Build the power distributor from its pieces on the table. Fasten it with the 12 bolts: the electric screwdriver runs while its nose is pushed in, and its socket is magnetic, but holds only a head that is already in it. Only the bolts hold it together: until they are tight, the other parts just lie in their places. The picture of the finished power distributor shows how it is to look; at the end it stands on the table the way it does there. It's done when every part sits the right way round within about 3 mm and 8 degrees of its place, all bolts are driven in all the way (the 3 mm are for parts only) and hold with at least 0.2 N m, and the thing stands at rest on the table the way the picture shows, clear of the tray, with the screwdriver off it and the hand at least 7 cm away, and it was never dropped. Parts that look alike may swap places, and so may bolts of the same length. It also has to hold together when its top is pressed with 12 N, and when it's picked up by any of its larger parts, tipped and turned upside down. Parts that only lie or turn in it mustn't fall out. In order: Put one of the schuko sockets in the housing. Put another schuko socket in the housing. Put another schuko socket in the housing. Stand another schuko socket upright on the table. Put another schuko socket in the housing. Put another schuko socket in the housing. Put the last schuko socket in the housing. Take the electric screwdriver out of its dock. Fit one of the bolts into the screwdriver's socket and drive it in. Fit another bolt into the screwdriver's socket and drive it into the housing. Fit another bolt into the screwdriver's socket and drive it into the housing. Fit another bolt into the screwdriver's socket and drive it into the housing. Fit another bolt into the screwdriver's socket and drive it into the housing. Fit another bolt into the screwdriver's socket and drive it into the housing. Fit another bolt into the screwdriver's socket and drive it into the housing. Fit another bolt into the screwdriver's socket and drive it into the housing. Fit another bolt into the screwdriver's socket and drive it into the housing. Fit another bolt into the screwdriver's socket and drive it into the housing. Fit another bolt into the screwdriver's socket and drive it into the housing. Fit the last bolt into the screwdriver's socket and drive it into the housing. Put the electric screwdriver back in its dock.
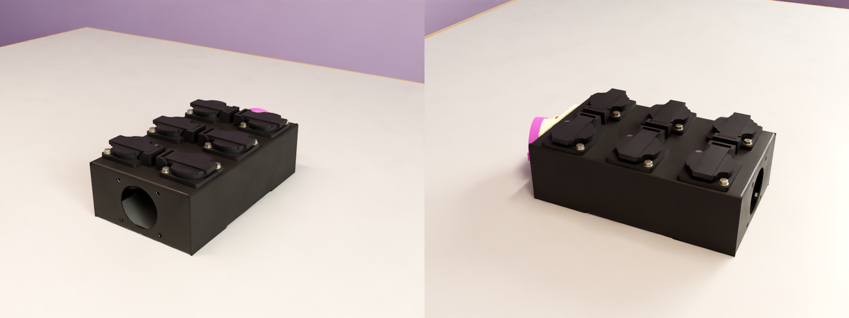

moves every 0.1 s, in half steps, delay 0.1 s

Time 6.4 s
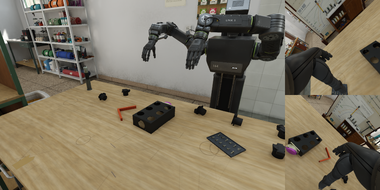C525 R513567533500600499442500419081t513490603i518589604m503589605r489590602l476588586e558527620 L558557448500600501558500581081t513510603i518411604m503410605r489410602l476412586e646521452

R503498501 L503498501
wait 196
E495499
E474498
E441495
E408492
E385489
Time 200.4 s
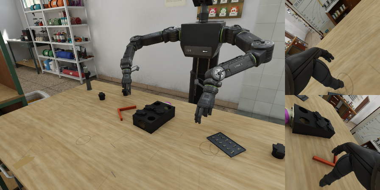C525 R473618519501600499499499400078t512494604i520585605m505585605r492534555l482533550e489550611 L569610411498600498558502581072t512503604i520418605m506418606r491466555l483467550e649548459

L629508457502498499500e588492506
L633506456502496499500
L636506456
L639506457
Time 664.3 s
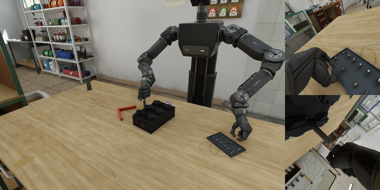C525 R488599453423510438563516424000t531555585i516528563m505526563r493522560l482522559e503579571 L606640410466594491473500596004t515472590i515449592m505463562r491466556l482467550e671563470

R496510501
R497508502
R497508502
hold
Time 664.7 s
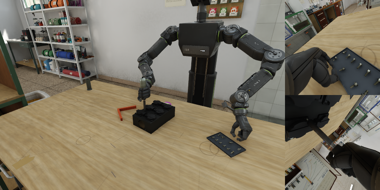C525 R488600453423511438563516424000t531555585i516528563m505526563r493522560l482522559e503579571 L606641410466594491473500596004t515472590i515449592m505463562r491466556l482467550e671563470

R497508502
R497508502
hold
R498508501
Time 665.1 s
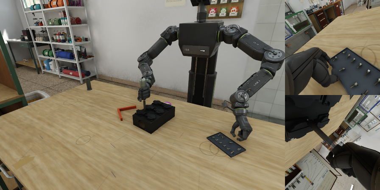C525 R488600453423511438563515424000t531555585i516528563m505526563r493522560l482522559e503579571 L606641410466594491473500596004t515472590i515449592m505463562r491466556l482467550e671563470

R498510501
Rr499514482
R497510502
hold
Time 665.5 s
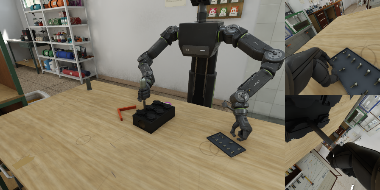C525 R488601453423512438564516424000t531555585i516528563m505526563r493522560l482522559e503579570 L606640410466594491473500596004t515472590i515449592m505463562r491466556l482467550e671563470

hold
hold
hold
R500510503
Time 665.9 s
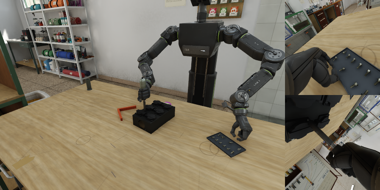C525 R488601453423512438564516424000t531555585i516528563m505526563r493522560l482522559e503579570 L606641410466594491473500596004t515472590i515449592m505463562r491466556l482467550e671563470

hold
hold
hold
hold
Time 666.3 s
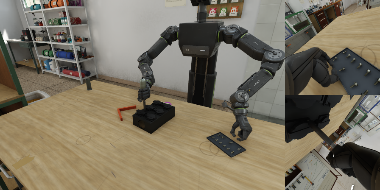C525 R488601453423512438564516424000t531555585i516528563m505526563r493522560l482522559e504579570 L606640410466594491473500596004t515472590i515449592m505463562r491466556l482467550e671563470

hold
hold
hold
hold
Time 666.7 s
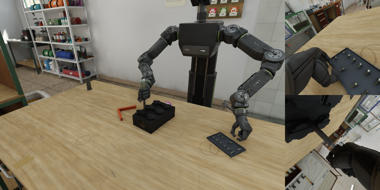C525 R488601453423511438563516424000t531555585i516528563m505526563r493522560l482522559e504579570 L606641410466594491473500596004t515472590i515449592m505463562r491466556l482467550e671563470

hold
hold
hold
hold
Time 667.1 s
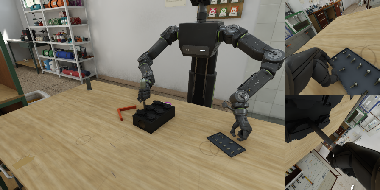C525 R488601453423511438563516424000t531555585i516528563m505526563r493522560l482522559e504580571 L606641410466594491473500596004t515472590i515449592m505463562r491466556l482467550e671563470

hold
Rl500511479
hold
R498502504
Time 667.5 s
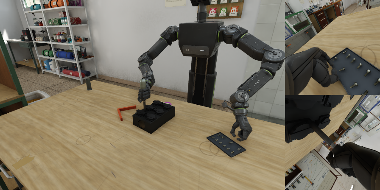C525 R488601453423511438563516424000t531555585i516528563m505526563r493522560l483523559e504580571 L606641410466594491473500596004t515472590i515449592m505463562r491466556l482467550e671563470

R498496504r498514482
R499494506
hold
R499498506
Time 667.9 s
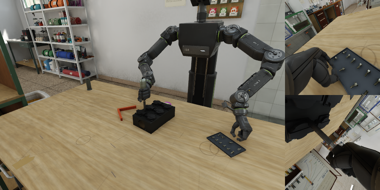C525 R488601453423511437563516424000t531555585i516528563m505526563r493522560l483523559e503579571 L606641410466594491473500596004t515472590i515449592m505463562r491466556l482467550e671563470

hold
Rl499510479
hold
R500500503
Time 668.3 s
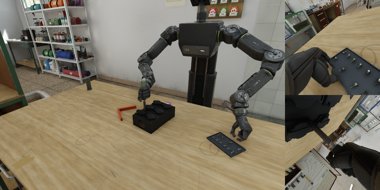C525 R488600453423510438563515424000t531555585i516528563m505526563r493522560l482523559e504580571 L606641410466594491473500596004t515472590i515449592m505463562r491466556l482467550e671563470

hold
hold
hold
hold
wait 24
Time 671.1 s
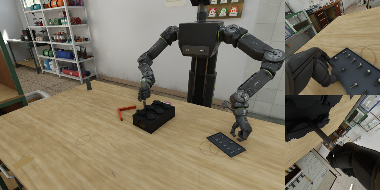C525 R488600453422510438563516424000t531555585i516528563m505526563r493522560l482523559e504580571 L606641410466594491473500596004t515472590i515449592m505463562r491466556l482467550e671563470

hold
hold
hold
hold
hold
hold
Rr499514482
hold
hold
hold
hold
hold
hold
hold
hold
hold
hold
hold
Rr498514482
hold
hold
hold
hold
hold
hold
hold
Rl500510478
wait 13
Rl499510479
hold
hold
hold
hold
hold
hold
hold
hold
hold
Rl500511479
hold
hold
hold
hold
hold
hold
hold
hold
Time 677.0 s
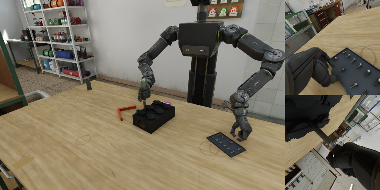C525 R488600453422510438563516424000t531555585i516528563m505526563r493522560l483523559e504580571 L606641410466594491473500596004t515472590i515449592m505463562r491466556l482467550e671563470

hold
hold
Rl499510479
hold
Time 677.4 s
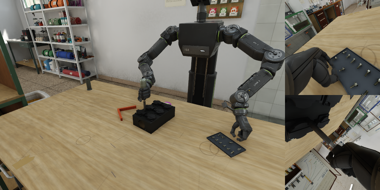C525 R488600453422510438563516424000t531555585i516528563m505526563r493522560l483523559e504580571 L606641410466594491473500596004t515472590i515449592m505463562r491466556l482467550e671563470

hold
Ri502509484r499514482
hold
hold
hold
hold
hold
hold
hold
hold
Ri502509483
hold
hold
hold
Rr498514482
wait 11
Rl500511479
hold
hold
hold
hold
hold
hold
hold
hold
Rl499510479
hold
Ri501509483
hold
hold
hold
Ri502509483
Rt498504498
hold
hold
hold
L498500501
L496502501500502500500
L494506502500506500500
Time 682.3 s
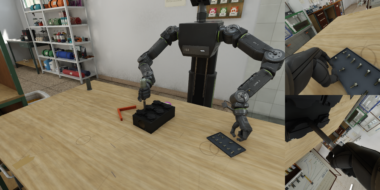C525 R488600453422510438563516424000t531555585i516528563m505526563r493522560l482522559e504580571 L606641410466594491473500596004t515472590i515449592m505463562r491466556l482467550e671563470

Rm501512483 L491508502500508500500
L490508500500508500500
L490508500500508500500
L490506500500508500500
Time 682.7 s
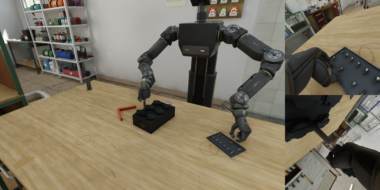C525 R488600453422510438563516424000t531555585i516528563m505526563r493522560l482522559e504580571 L604642409466594493478500598004t515472590i515449592m505463562r491466556l482467550e670564470

Rm500512484 L490506503500510500500
L490506503500510500500
L490508503500508500500
L490510503500508500500
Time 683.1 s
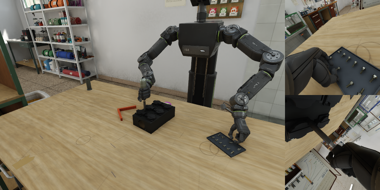C525 R488600453422510438563516424000t531555585i516528563m505526563r493522560l482522559e504580571 L602644409466594495483499599004t515472590i515449592m505463562r491466556l482467550e669564470

Rm499512484 L492512503
L497512502
L500510503
L500508503
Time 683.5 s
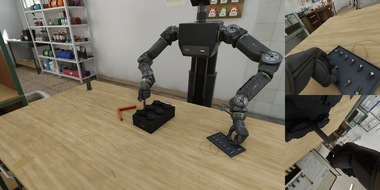C525 R488600453422510438563516424000t531555585i516528563m504526563r493522560l482522559e504580571 L601646410465594496486499599004t515472590i515449592m505463562r491466556l482467550e667566470

L498506501
L498506501
L498506501
L500506503
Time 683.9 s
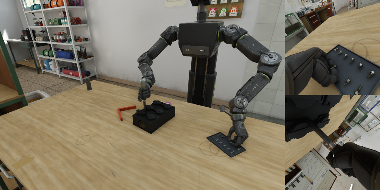C525 R488600453422510438563516424000t531555585i516528563m504526563r493522560l482522559e504580571 L601647409465594496486499599004t515472590i515449592m505463562r491466556l482467550e667566470

R500498503502500499500 L500498503
Rm500512484l500511479
Ri502509482
hold
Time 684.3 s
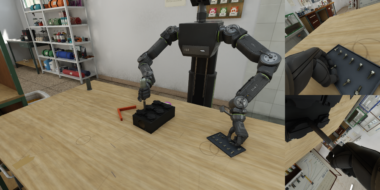C525 R488600453422511438563516424000t531555585i516528563m504526563r493522560l483523559e503579571 L601647409466594496486499599004t515472590i515449591m505463562r491466556l482467550e667566470

Li500499501
hold
Rr499514482
hold
hold
Rl499510479
Li499499500
hold
hold
hold
hold
hold
hold
Rt498503498r498514482
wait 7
Lt500498500i500502500
Li500502499
Lt500496498i501504498m500500498r500500498l500500499
L500494503t500495498i501505498m500500497l500500498
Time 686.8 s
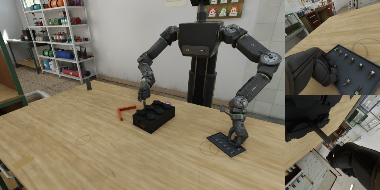C525 R488600453422511438563516424000t531555585i516528563m505526563r493522560l482522559e503580571 L601647409466594496486499599001t515470590i515450591m505463562r491466555l482467550e667566470

L500498503r500500497
L500500503i500503499m500500497l500500498
L500498503t500498500i500502500r500500498l501500498
Li500503500m501500497r500500498
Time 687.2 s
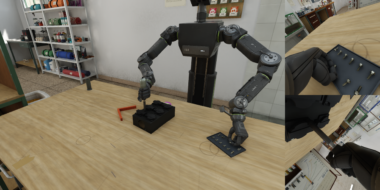C525 R488600453422511438563516424000t531555585i516528563m505526563r493522560l482522559e503580571 L601647409465594496486499599000t515467589i516454590m505463558r491466552l482467547e667566470

Lt500497499r500500498l500500498
Li501504499m500500497r500500498l500500498
Lt501496498i501504498r500500498
Rt497504499 Lt500499500i500501500m500500498r500499498l500499498
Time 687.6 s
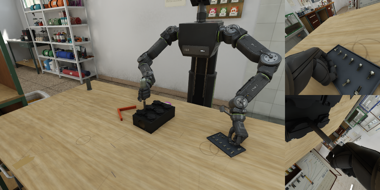C525 R488600453422511438563516424000t531555585i516528563m505526563r493522560l482522559e503580571 L601647409465594496486499599000t515467589i516455591m505463555r492467550l482467545e667566470

Lt500501501i500499500m500500501r500499499l500499500
Lm500500504r500499502l500500502
Lm500500505r500500504l500501504
Lt500497499i500503499r500500503
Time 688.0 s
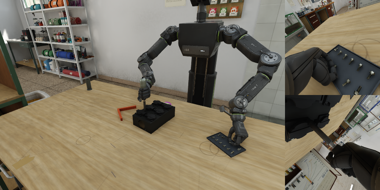C525 R488600453422511438563516424000t531554586i516528563m505526563r493522560l482522559e503580571 L601647409465594496486499599000t515468590i516454591m505463557r492466551l482466546e667566470

Rt498504497 Lt500495498i500504498m500500499r500499499l500500499
Lr500500498
L500500503i501504498m500500497r500500498
Lm500500497r500500498l501499498
hold
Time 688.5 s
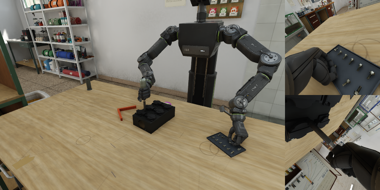C525 R488600453422511438563516424000t531555585i516528563m505526563r493522560l482522559e503580571 L601647409465594496486499599000t515466590i516454591m505463555r492465549l482466545e667566470

Lm500500498r500499498l500499498
Lm500499498r500499498
hold
Lr500499499
Le503522510
hold
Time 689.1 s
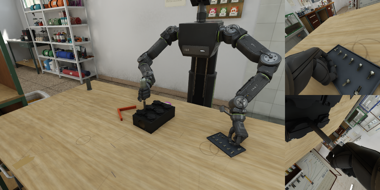C525 R488600453422511438563516424000t531555585i516528563m505526563r493522560l482522559e503580571 L601647409465594496486499599000t515466590i516454591m505462553r492464547l482465543e667567470

hold
hold
L500496503t500497499
L500494503t500498499i500503498m500500501
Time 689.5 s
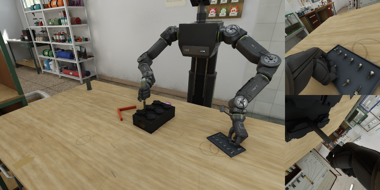C525 R488600453422511438563516424000t531555585i516528563m505526563r493522560l482522559e503580571 L601647409465594496486499599000t515466590i516454591m505462553r492464547l482465543e668569471

L501488502r500500501l500500501
L502484503i500503499m500500502r500501501
L511478504r500501502
L521474504m500500502l501501501
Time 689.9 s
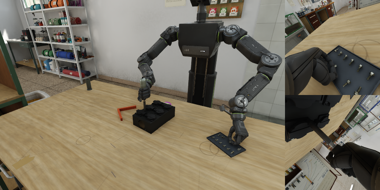C525 R488600453422511438563516424000t531555585i516528563m505526563r493522560l482522559e503580571 L601645410465594496486499599000t515467590i516454591m505462554r492465548l482465544e669568471

L529472506t500498500
L529472506i500502499l500500501
L521480504r500500501l500500501
Li500503498m500501501
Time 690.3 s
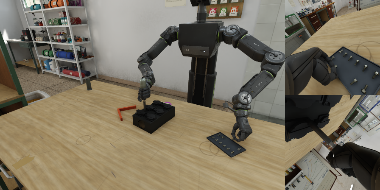C525 R488600453422511438563516424000t531555585i516528563m505526563r493522560l482522559e503580571 L606641410466594495486499599000t515467590i516454592m506462556r492465550l482466545e674565472

Li501503498
hold
hold
hold
